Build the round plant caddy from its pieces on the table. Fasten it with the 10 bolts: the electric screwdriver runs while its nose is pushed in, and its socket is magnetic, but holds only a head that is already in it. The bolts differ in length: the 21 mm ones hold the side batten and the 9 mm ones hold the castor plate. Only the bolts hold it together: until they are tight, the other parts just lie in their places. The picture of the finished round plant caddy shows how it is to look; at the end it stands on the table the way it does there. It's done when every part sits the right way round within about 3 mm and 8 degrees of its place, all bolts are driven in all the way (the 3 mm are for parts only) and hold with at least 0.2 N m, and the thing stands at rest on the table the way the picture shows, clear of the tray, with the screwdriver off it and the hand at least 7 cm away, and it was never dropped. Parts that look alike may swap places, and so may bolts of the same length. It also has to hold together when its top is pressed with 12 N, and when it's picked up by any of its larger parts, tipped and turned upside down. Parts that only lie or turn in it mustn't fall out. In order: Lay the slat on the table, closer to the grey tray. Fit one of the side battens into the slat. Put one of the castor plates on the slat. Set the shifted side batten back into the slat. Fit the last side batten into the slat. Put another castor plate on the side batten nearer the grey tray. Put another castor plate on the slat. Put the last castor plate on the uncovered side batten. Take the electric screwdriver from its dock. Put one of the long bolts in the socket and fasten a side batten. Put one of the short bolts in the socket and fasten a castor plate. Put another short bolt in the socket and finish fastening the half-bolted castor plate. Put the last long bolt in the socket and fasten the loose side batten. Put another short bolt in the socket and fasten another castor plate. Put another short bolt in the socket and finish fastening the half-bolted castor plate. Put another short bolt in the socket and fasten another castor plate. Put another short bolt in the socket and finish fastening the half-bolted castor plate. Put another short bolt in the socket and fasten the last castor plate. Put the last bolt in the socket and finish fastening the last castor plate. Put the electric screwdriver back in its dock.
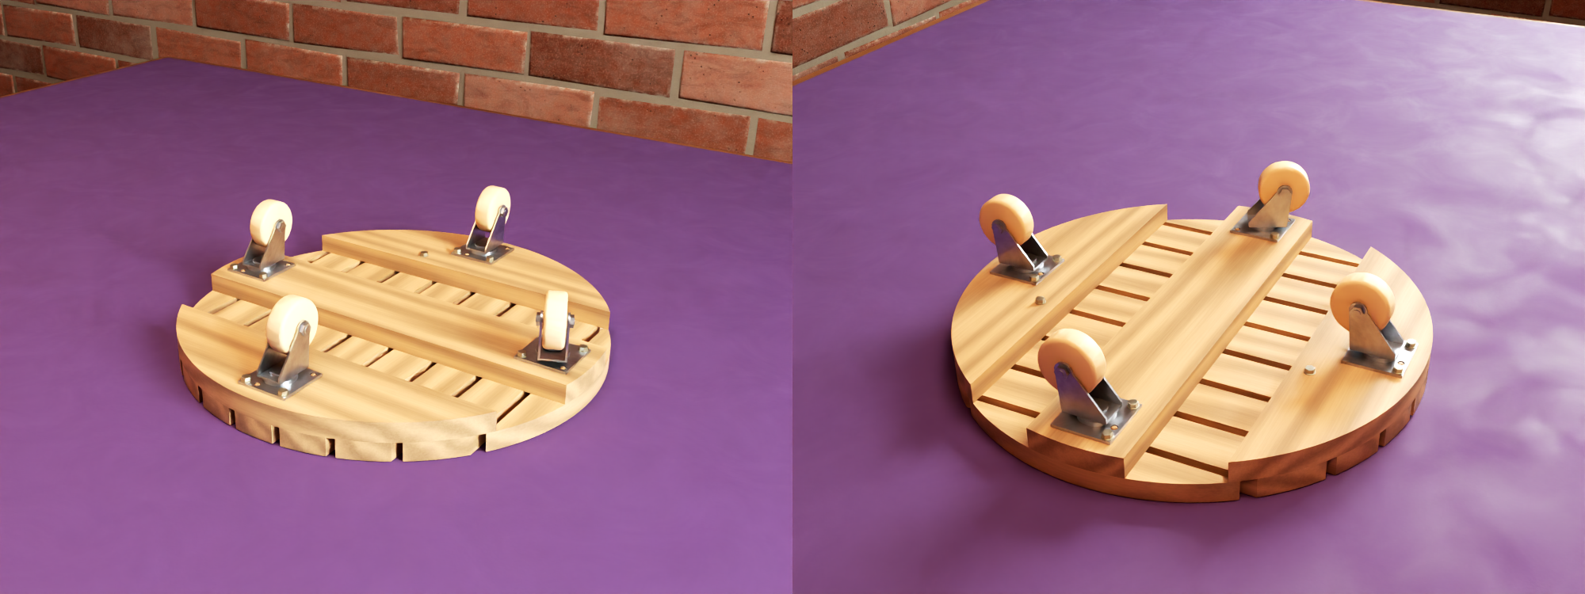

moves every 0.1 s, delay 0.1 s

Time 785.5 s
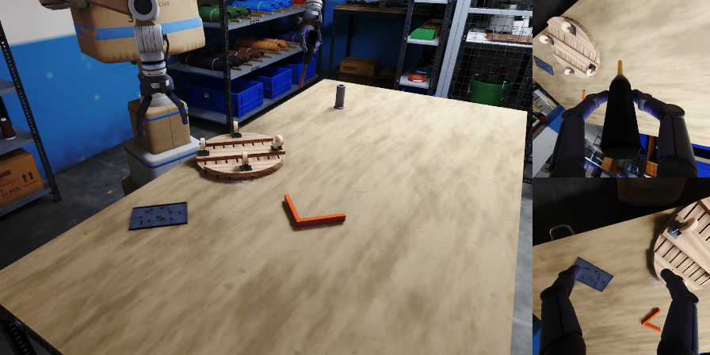C531 R426605495501600498573501568120t500432646i500568647e375512503 L537576609492587451572539557026t500520644i500478646e510511684

L466491459493500508500
L468490456493501508500
L470490457493501507500
L469490457493501507500
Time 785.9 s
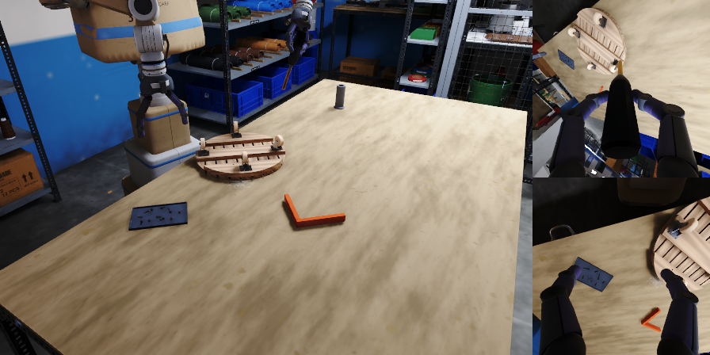C531 R426605495501600498573501568120t500432646i500568647e375512503 L523572590483581443568551553026t500520645i500478645e511512678

L469489458493500508500
L469488459493500508500
L467488461493501507500
L464488462493501507500t500469484e502503475
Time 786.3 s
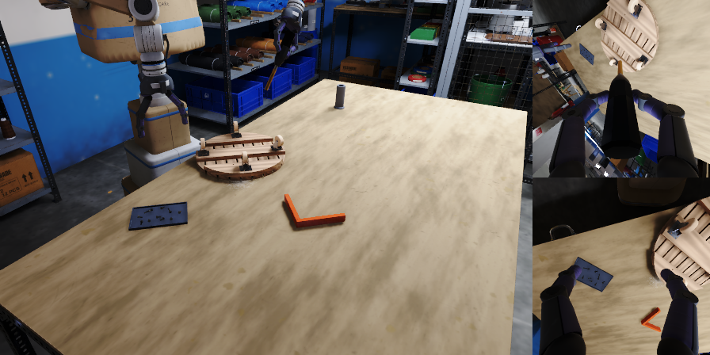C531 R426605495501600498573501568120t500432646i500568647e375512503 L511569572475573436562563547026t500520645i500478645e513513669

L462488465494500507500
L459487467493501507500
L458487471493501507500
L458486474494501507500e499505479
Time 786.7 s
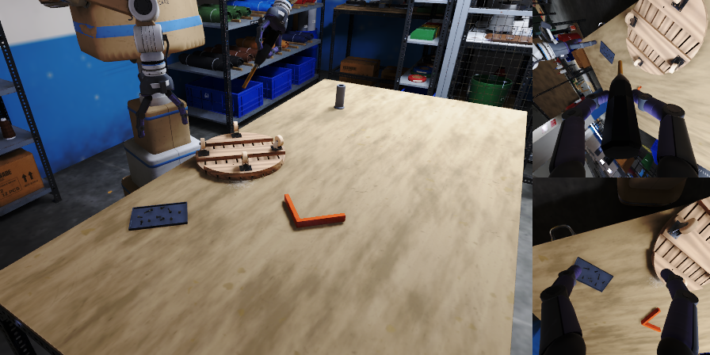C531 R426605495501600498573501568120t500432646i500568647e375511503 L496564556468564430556572540026t500521645i500478645e514515659

L461488478495501507500
L467489484495500505500
L475491489496500504500
L483493494498501503500
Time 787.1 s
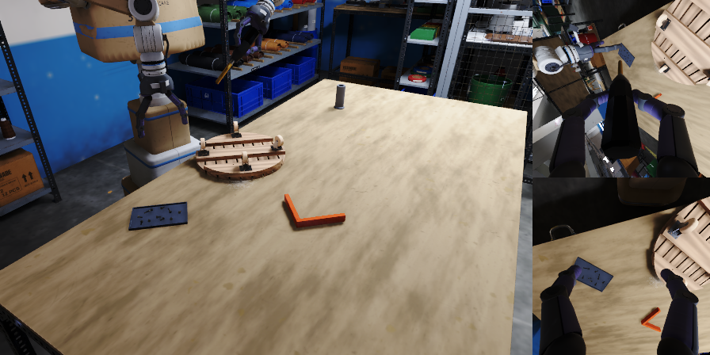C531 R426605495501600498573501568120t500432646i500568647e375511503 L480559546462555426550580534026t500521645i500478645e514517652

R499499501 L490495497
L495497499499500501500
hold
hold
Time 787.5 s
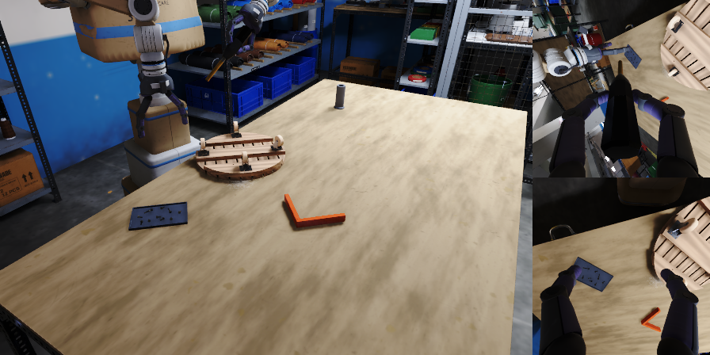C531 R426605495501600498573501568120t500432646i500568647e375512503 L475558543460553425547582533026t500521645i500478645e514518650

hold
hold
B501497502
B503489507
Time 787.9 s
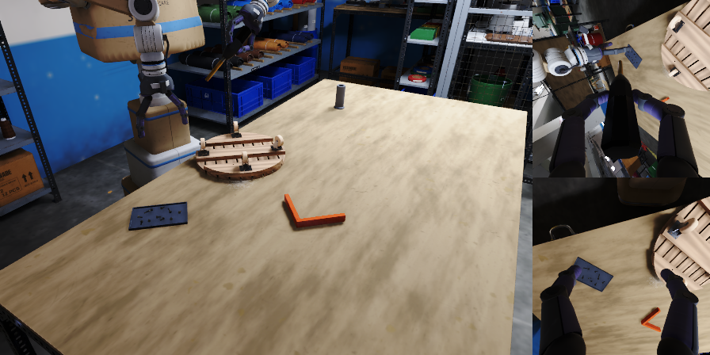C531 R426605495501600498573501568120t500432646i500568647e375512503 L475558544460552425547582532026t500521645i500478645e514518650

B505477514
B508466522
B511456528
B513447533
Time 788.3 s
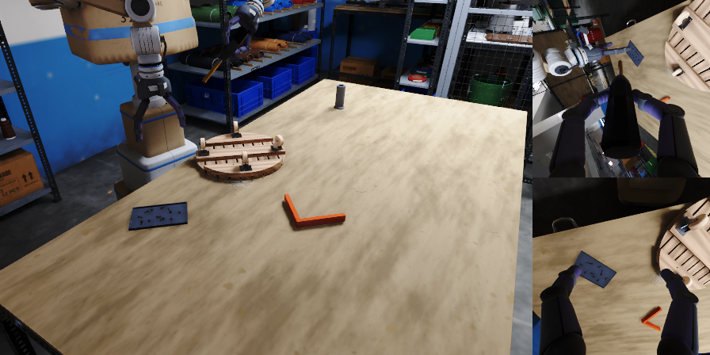C531 R426605487501600498570501572120t500432646i500568647e374512494 L472558538464552423545582535026t500521645i500478645e507518646

B515442537
B516440538
B516440537
B515442536
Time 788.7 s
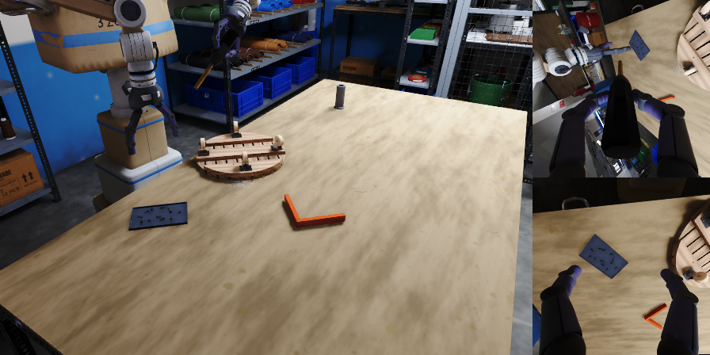C531 R426605470502600498561500579120t500432646i500568647e375512472 L467558526473553419541582540026t500521645i500478645e489518638

B514447534
B512454529
B509463523
B506475516
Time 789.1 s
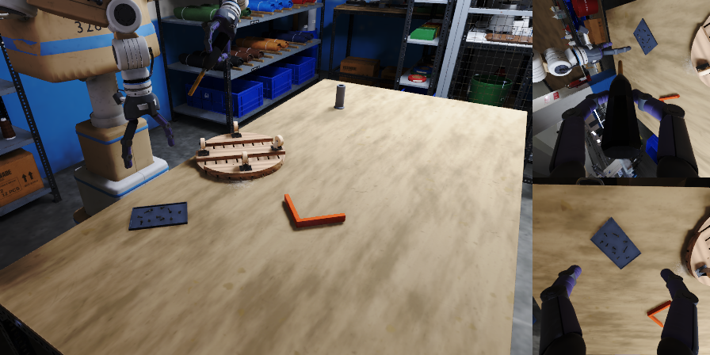C531 R428605455502600498553500585120t500432646i500568647e377512451 L463558514481553417537582544026t500521645i500478645e474518628

L500497504 B503487508
hold
hold
hold
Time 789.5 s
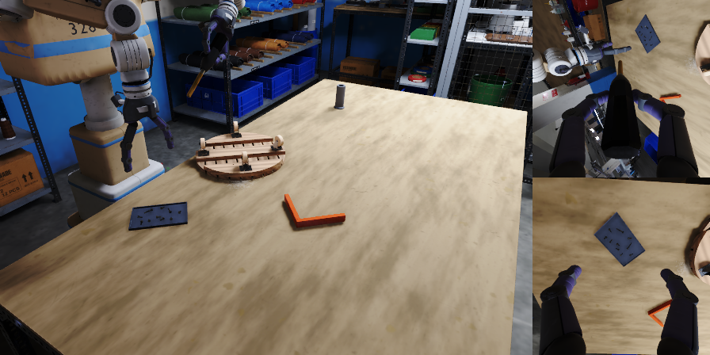C531 R429605452502600498551501586120t500432646i500568647e378511445 L462558512483552417536582544026t500521645i500478645e470518625

hold
hold
L498498500
hold
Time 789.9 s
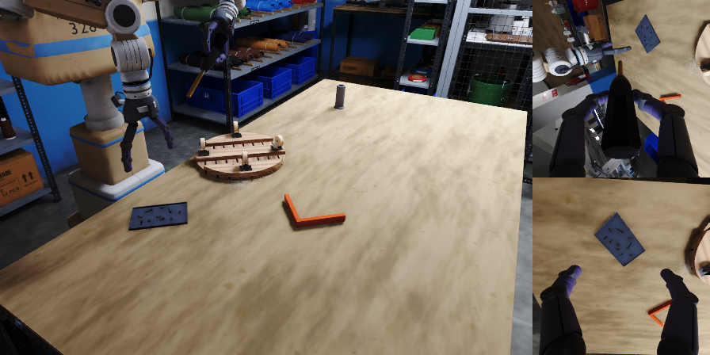C531 R429605452502600498551501586120t500432646i500568647e378512445 L462558512483553417536582544026t500521645i500478645e470518625

hold
hold
hold
hold
R498501500 L498500500e501507497
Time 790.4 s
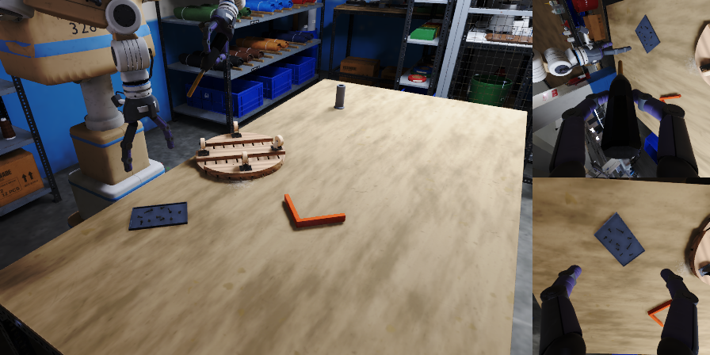C531 R429605452502600498551501586120t500432646i500568647e378512445 L462558512483552417536582544026t500521645i500478645e470518625

R498506501e501517500 L498505500e501519496
R499514501e501530498 L499513501e501531496
R498521500e501537498 L499521501e501539495
R498525500e501539499 L499524500e501542494
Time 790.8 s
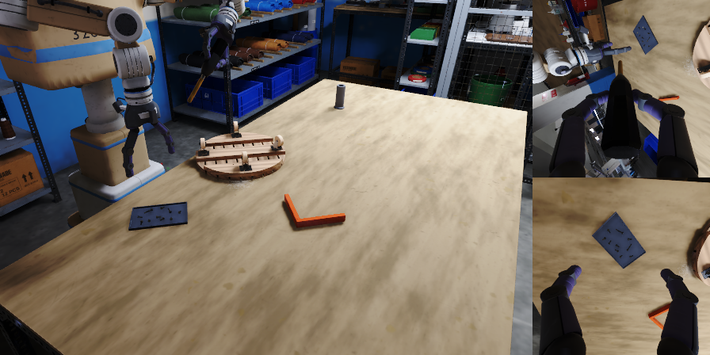C531 R429610452502600498551500586120t500432646i500568647e378518445 L462563512483552417536582544026t500521645i500478645e470526625

R498528500e502541499 L499527500e501544494
R498529500e502541500 L498529500e501545494
R498529500e502541499 L498528500e502544494
R498527501e502537499 L498525500e502540494
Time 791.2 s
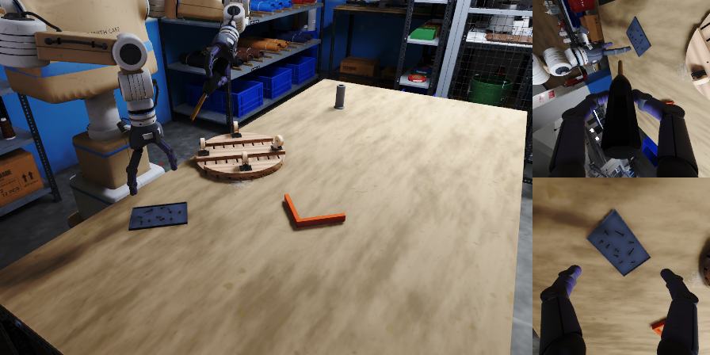C531 R429623452502600498551500586120t500432646i500568647e377535443 L462576512483552417536582544026t500521645i500478645e470545623

R498520501e502528499 L499519501e503533495
R498513501 L498512501e503525495
R499505500 L498504500e503516494
hold
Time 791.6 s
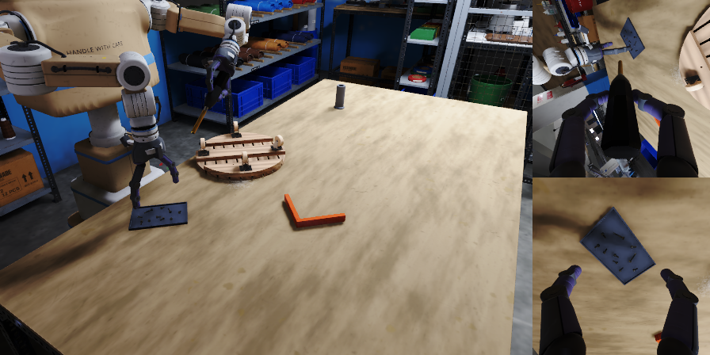C531 R429631452502600498551500586120t500432646i500568647e377549443 L462584512483552417536582544026t500521645i500478645e470560621

hold
hold
hold
hold
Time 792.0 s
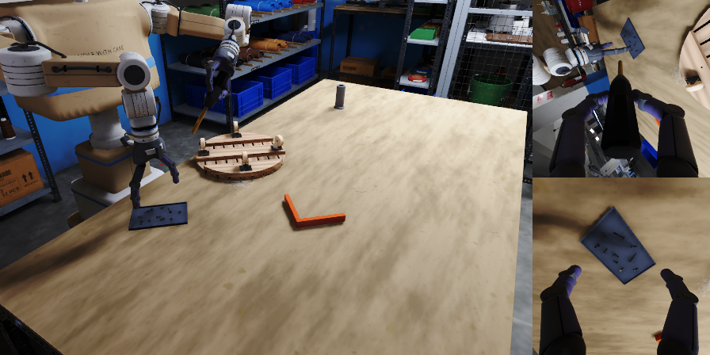C531 R429631452502600498551501586120t500432646i500568647e377549442 L462584512483552417536582544026t500521645i500478645e470561621

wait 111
Rt500499500i500501500
Rt500497500i500502500
Rt500495500i500504500
Rt500495500i500505500
hold
hold
hold
hold
hold
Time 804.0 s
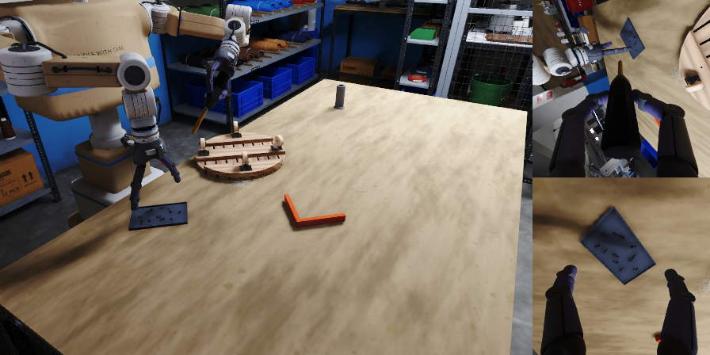C531 R429631452502600498551501586126t500425646i500574647e377549442 L462584512483552417536582544026t500521645i500478645e470561621

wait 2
Rt500503501i500496501e502496502
Rt500510503i500484504
R499499501t500519505i500470506
Rt500525504i500461504
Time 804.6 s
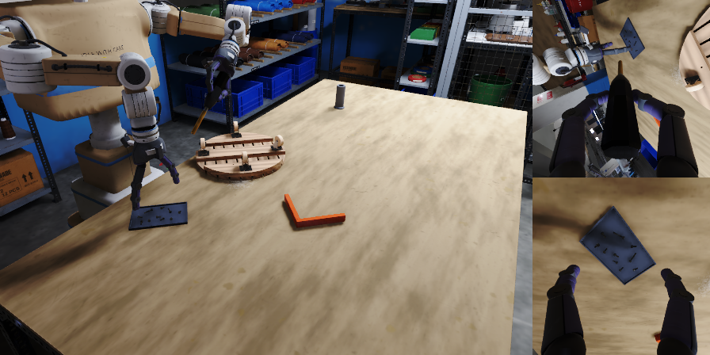C531 R429631452502600498551501586116t500432648i500565649e377548442 L462584512483552417536582544026t500521645i500478645e470561621

Rt500515502i500477502
Rt500513499i500481498e502496502
R498500501t500505498i500495497
R498501501t500511496i500488494
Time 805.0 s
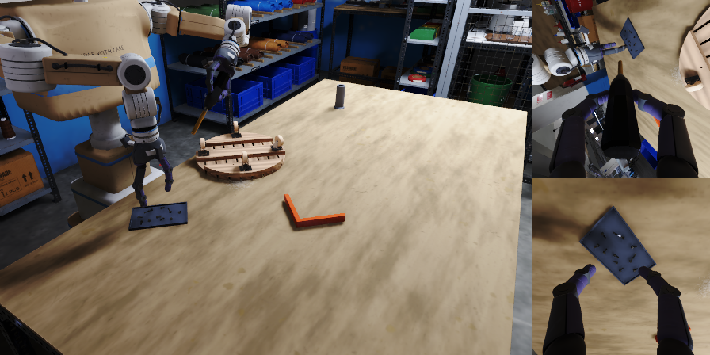C531 R429632452502600498551501586061t500454651i500532651e378547443 L462585512483552417536582544026t500521645i500478645e470561621

R498502500t500516494i500487492e502497502
R499501500t500520493i500481491
R499501501500498500500t500512496i500491495
R499502501500495500500t500509496i500492495e502496503
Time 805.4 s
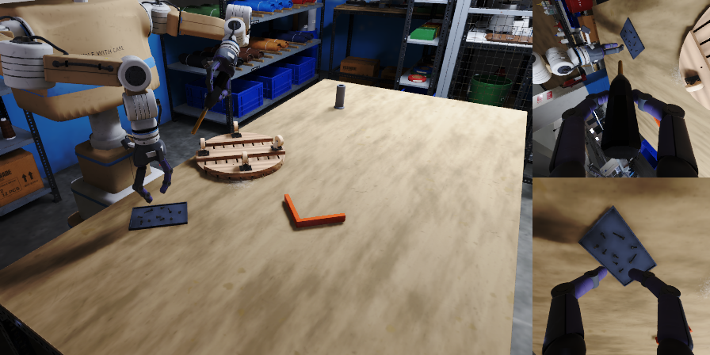C531 R429633452502600498551501586025t500474644i500515642e378546443 L462584512483552417536582544026t500521645i500478645e470561621

R499502501500490500500t500508493i500490483 Le500501498
R499501501500484500500t500516481i500485476
R500500502500477499500t500512482i500493485e503492504
R499503502500471500500t500507487
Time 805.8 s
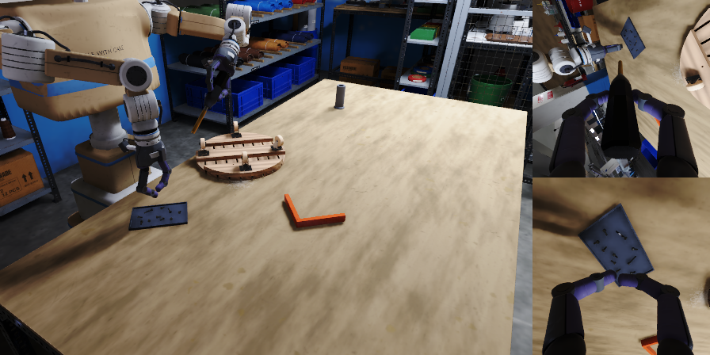C531 R429634453502600499534501594000t500488631i500502623e378543444 L462584512483552417536582544026t500521645i500478645e470561620

R501500502500467500500t500501496i500504504
R500502502500465500500t500503497i500501503
R500502502500464500500t500500504i500507507
R500503502500464501500t500498505i500507507
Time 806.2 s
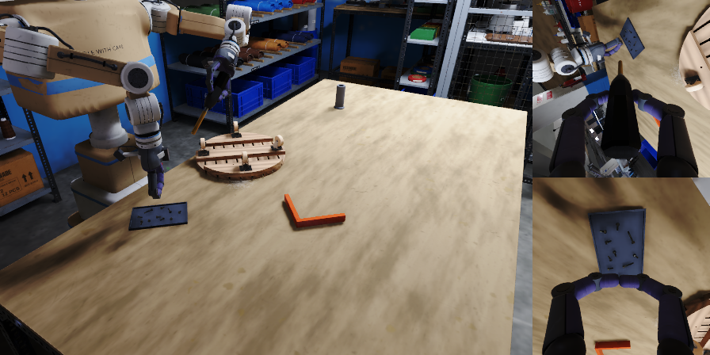C531 R431636454502600500483500599000t500490625i500505624e379541445 L462585512483552417536582544026t500521645i500478645e470561621

R501504502499465502500
R501504502498463501500
R501504502498464501500t500499501
R501505502498465502500
